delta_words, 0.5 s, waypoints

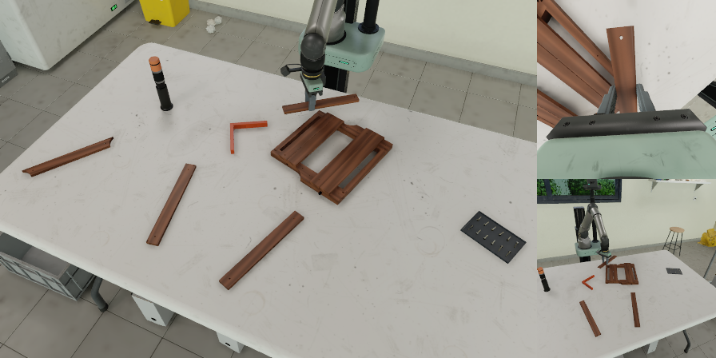R 112 1002 1156, 0 100 0, -21 0 98, 35. Base. Camera 1849, -2 77 63, 100 3 0

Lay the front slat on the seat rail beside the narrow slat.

R right 0 close 13 B501442500
